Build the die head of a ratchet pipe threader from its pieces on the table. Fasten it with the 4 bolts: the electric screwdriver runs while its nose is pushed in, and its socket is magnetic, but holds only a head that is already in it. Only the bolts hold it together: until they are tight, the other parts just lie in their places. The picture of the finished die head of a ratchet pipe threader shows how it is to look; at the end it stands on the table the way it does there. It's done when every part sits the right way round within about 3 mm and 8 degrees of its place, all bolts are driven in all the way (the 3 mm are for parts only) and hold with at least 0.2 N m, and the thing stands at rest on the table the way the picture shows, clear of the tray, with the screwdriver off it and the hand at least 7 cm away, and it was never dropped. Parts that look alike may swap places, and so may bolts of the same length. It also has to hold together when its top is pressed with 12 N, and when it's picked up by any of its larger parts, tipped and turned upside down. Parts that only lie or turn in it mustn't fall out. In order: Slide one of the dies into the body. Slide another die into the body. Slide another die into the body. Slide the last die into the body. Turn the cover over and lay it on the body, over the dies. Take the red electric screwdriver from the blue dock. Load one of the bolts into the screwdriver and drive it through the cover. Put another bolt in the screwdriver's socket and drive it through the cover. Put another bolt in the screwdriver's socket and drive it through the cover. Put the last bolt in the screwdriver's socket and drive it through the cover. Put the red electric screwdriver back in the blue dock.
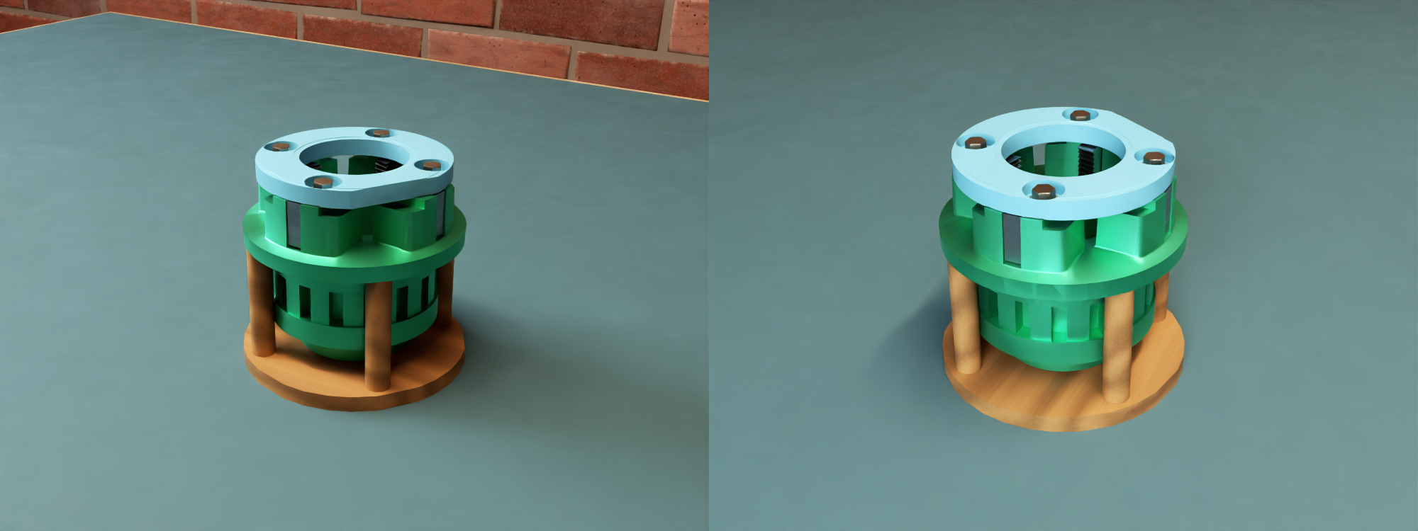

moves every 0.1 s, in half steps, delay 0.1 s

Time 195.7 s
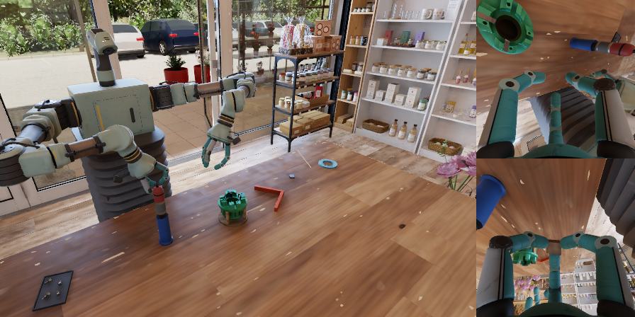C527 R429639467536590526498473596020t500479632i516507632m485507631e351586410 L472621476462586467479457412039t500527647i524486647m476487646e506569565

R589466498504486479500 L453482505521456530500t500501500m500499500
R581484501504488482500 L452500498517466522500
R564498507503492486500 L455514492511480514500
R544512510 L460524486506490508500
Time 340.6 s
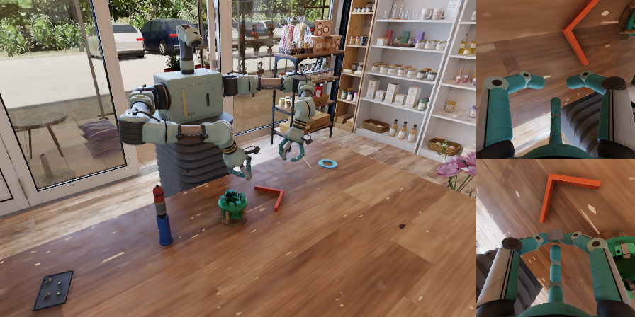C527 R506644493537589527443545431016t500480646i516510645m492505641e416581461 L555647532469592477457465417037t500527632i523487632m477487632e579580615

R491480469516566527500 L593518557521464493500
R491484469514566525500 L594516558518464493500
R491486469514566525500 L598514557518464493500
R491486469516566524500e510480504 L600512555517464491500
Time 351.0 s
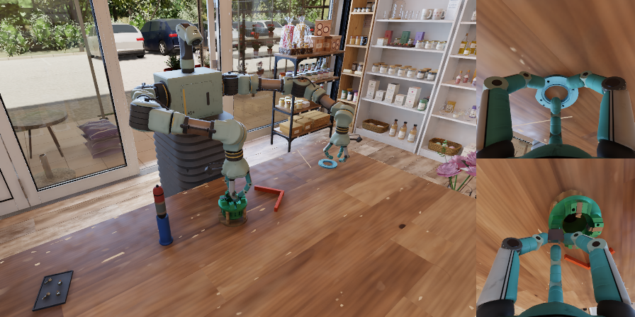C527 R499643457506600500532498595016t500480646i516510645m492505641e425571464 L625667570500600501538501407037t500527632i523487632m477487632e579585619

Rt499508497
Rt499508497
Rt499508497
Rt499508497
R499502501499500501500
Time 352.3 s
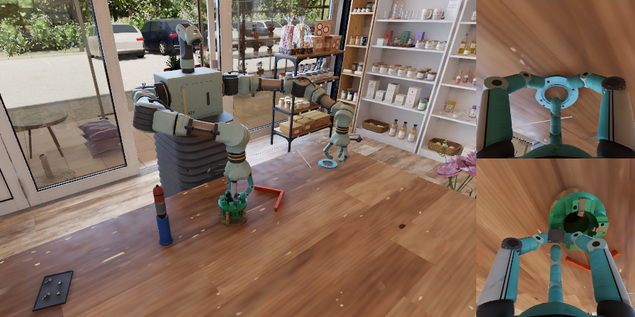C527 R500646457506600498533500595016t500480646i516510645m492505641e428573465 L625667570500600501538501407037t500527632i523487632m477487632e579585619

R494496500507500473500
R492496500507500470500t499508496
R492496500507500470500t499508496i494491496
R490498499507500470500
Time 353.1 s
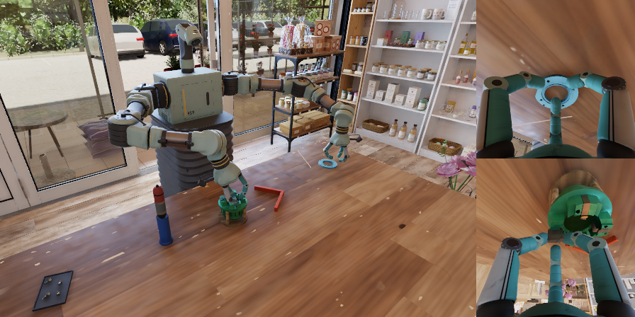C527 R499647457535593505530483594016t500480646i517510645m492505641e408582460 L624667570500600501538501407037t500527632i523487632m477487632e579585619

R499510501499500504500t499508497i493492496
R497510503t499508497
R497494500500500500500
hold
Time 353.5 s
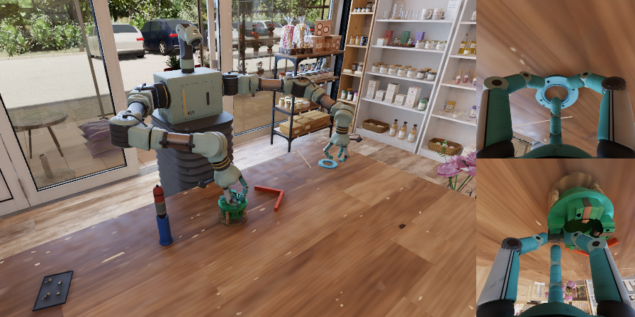C527 R499649457534594505531484594016t500480646i517510645m492505641e409583460 L625667570500600501538501407037t500527632i523487632m477487632e579585619

R497490500
hold
hold
hold
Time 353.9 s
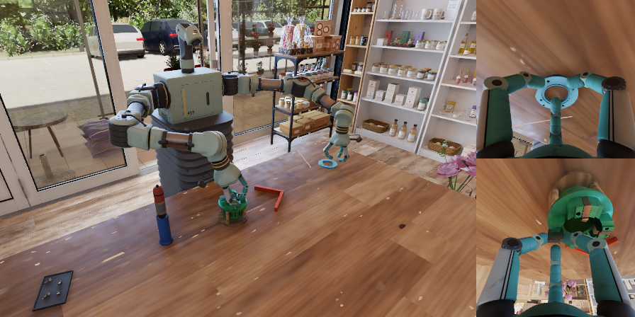C527 R499648457535594505531484594016t500480646i516510645m492505641e408583460 L625667570500600501538501407037t500527632i523487632m477487632e579585619

hold
hold
R499498501500500503500
R497502503499500504500
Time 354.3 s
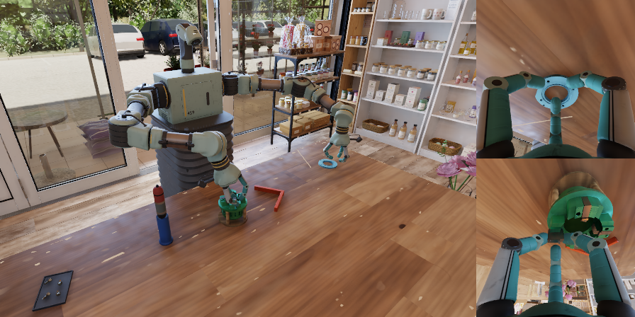C527 R499648457535594505531484594016t500480646i516510645m492505641e408583460 L625667570500600501538501407037t500527632i523487632m477487632e579585619

R499504501
R496506501
R497508500
R496510501
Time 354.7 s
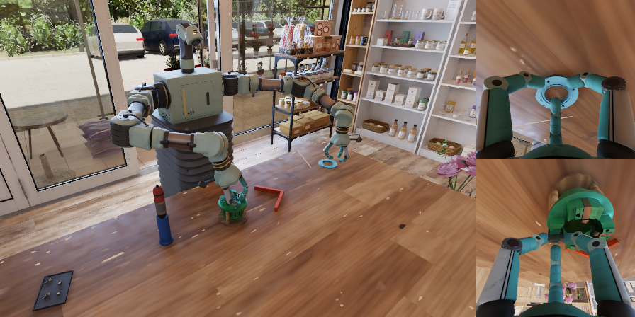C527 R499649457533594504531485594016t500480646i516510645m492505641e410583460 L625667570500600501538501407037t500527632i523487632m477487632e579585619

R496510501
R496508501
hold
R497498500
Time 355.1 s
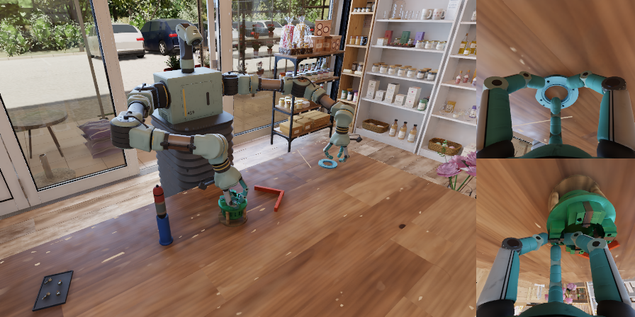C527 R499651457533594504531485594016t500480646i516510645m492505641e409584460 L625667570500600501538501407037t500527632i523487632m477487632e579585619

hold
hold
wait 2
Ri493492496
hold
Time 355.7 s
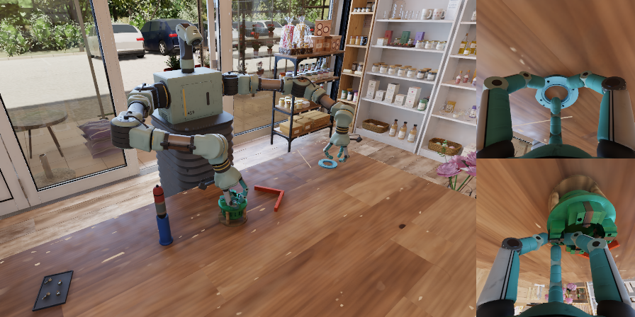C527 R499650457533594504531485594016t500480646i516510645m492505641e410584460 L625667570500600501538501407037t500527632i523487632m477487632e579585619

Rt500506497i496493497m498501501
Rt500505498i498494498m496502502
Rt500504499i499495499m495503503
R499500501t500503499
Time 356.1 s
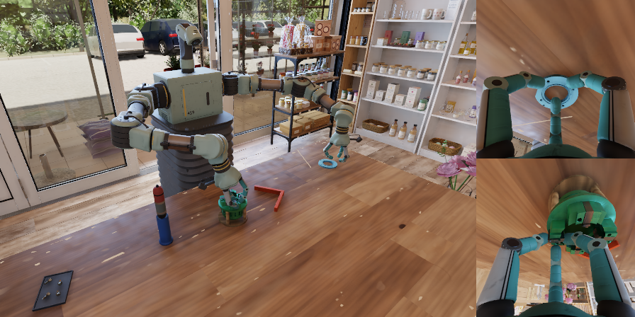C527 R499650457533594504531485594017t500480646i517511645m491505642e410584460 L625667570500600501538501407037t500527632i523487632m477487632e579585619

Ri499496499m496502502
R497500503t500502499i499497499
Rt500501500i499499500m499500500
Rt500501500i499500500m502499499
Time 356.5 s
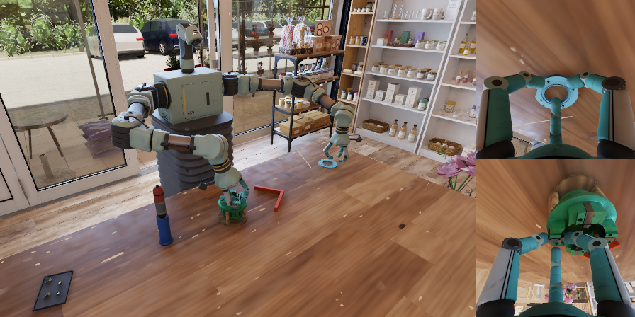C527 R499651457533594504531485594022t500480646i518510646m486508645e410584460 L625667570500600501538501407037t500527632i523487632m477487632e579585619

Rt500499500i501500500m501500499
R497498500
hold
R497498500t500501500
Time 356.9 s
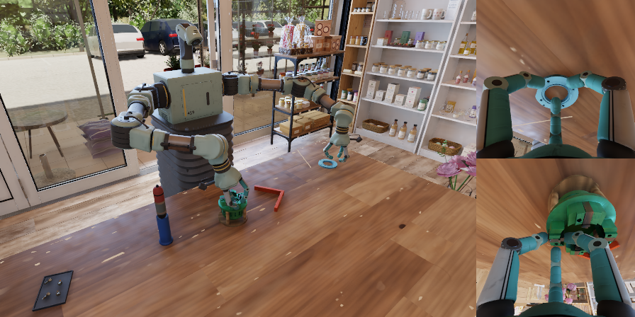C527 R499651457533594504531485594023t500478646i518511646m487508644e410584460 L625667570500600501538501407037t500527632i523487632m477487632e579585619

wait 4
Rt500500499
Ri499499499
hold
Rt500501500i499499500
hold
Rm497501502
Ri498498499m498501501
Rm499500501
Ri499499500m499500501
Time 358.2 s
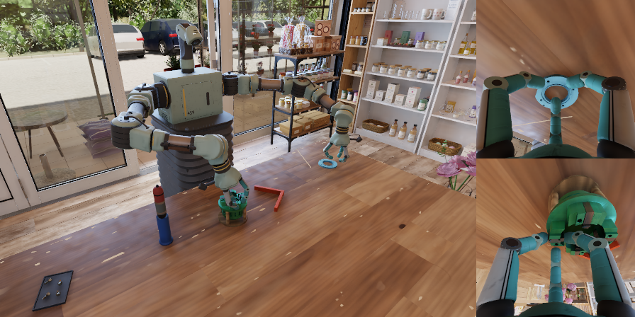C527 R499651457533594504531485594024t500479646i518511646m485509645e410584460 L625667570500600501538501407037t500527632i523487632m477487632e579585619

hold
Ri500499500
hold
Rm499501500
Rt500500501
Rt500499500
hold
Rt500500499i501500500
Rt500501500
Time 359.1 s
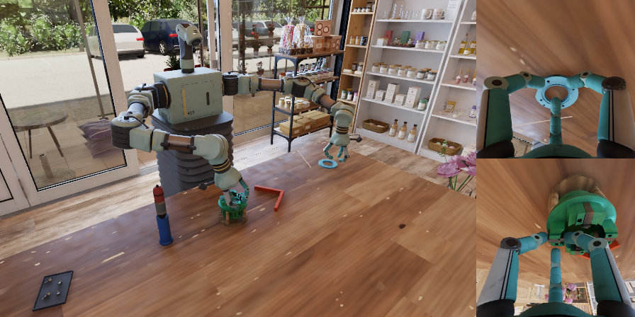C527 R499651457533594504531485594026t500478646i519511646m483510646e410584460 L625667570500600501538501407037t500527632i523487632m477487632e579585619

Rt500502500i499499500m501499500
Rt500503499i497498499m503498499
R496496499504500501500t500502499m502499499
R494494497510500504500i498499499m501499500
R493492496514502505500t500501500i499499500m499500501
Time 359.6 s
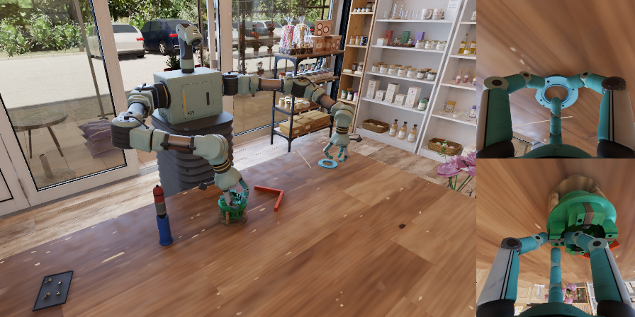C527 R499651457532594505531485594023t500479646i518511646m485509645e410584460 L625667570500600501538501407037t500527632i523487632m477487632e579585619

R491490494517502505500i500498500
R491488494518500507500
R490488496518500507500t500501500
R494490500513500504500t500501500i500499500
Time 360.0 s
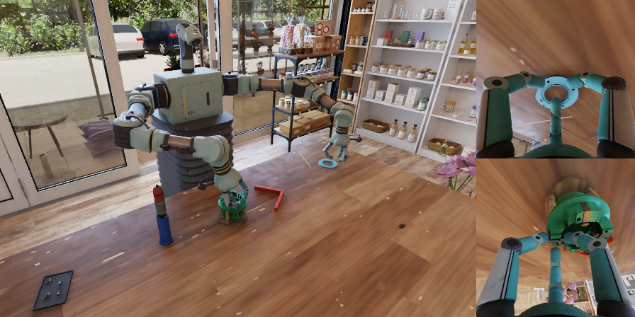C527 R498650456529595514532476592024t500479646i518512647m484509646e411584461 L625667570500600501538501407037t500527632i523487632m477487632e579585619

R497494503t500500499i500501500
R499496507503500500500t500498500i501501500m498501500
R497496509t500497500i503502500m497502500
R497496509
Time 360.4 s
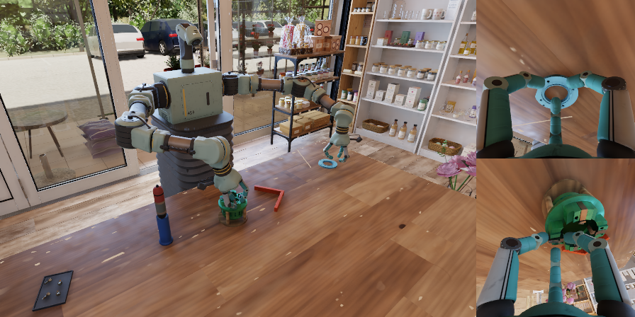C527 R497649456527594520533472590026t500478646i519513647m484509646e413584461 L625667570500600501538501407037t500527632i523487632m477487632e579585619

R497498509i502500500m496502500
R496498507m497502500
R496498507
hold
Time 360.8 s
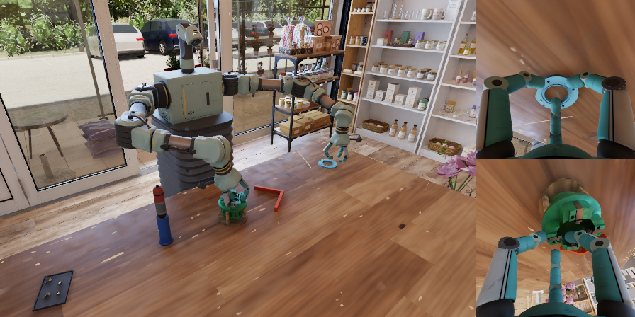C527 R497649458527594520533471590032t500475647i521513647m480511646e413584461 L625667570500600501538501407037t500527632i523487632m477487632e579585619

R496498504
R496498501t500502499
R497498497
R499492496
R499484496t500502499
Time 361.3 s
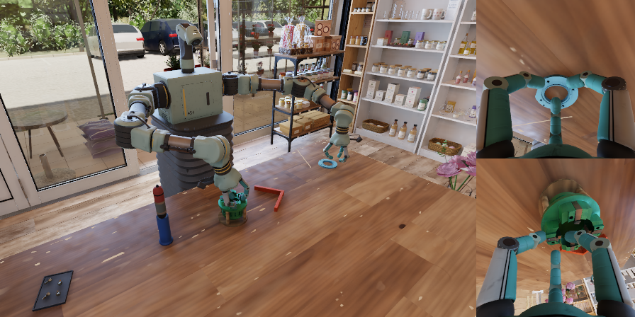C527 R497649458527594520533471590033t500475647i522513647m479512646e412584461 L625667570500600501538501407037t500527632i523487632m477487632e579585619

R499474499
R496464501t500501500
R494462503t500499500
R494464503t500499501
